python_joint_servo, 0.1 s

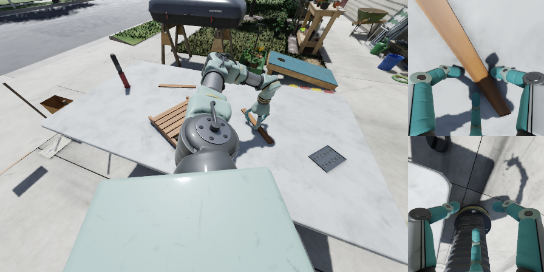R joints 92 11 -100 48 -113 102 -49, 649 -111 890, 0 0 -100, -59 -81 0, 66, tips 0 -41 143, 36 21 143, -35 21 143. L joints 74 82 -96 80 -111 81 -11, 376 618 777, 0 0 -100, 97 26 0, 61, tips 0 38 139, 33 -20 139, -33 -19 140. Torso joints 318. Base. Head 85 50. Camera 33 79 1348, 5 63 -77, 100 -9 0
right.servo_j([1.612, 0.186, -1.745, 0.835, -1.977, 1.772, -0.858])
right.gripper.move(0.066)
right.move_thumb(0.000, -0.041, 0.143)
right.move_index(0.036, 0.021, 0.143)
right.move_middle(-0.035, 0.021, 0.143)
left.servo_j([1.299, 1.436, -1.678, 1.395, -1.943, 1.406, -0.189])
left.gripper.move(0.061)
left.move_thumb(0.000, 0.038, 0.139)
left.move_index(0.033, -0.020, 0.139)
left.move_middle(-0.033, -0.019, 0.140)
torso.move(0.318)
base.move(0.000, 0.000, 0.000)
head.move(1.485, 0.881)

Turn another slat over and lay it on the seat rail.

right.servo_j([1.612, 0.186, -1.745, 0.836, -1.977, 1.772, -0.857])
right.move_index(0.035, 0.021, 0.143)
left.servo_j([1.294, 1.435, -1.678, 1.393, -1.937, 1.399, -0.188])
left.gripper.move(0.060)
left.move_thumb(0.000, 0.037, 0.140)
left.move_index(0.033, -0.019, 0.140)
left.move_middle(-0.032, -0.019, 0.139)
base.move(0.000, 0.000, -0.001)
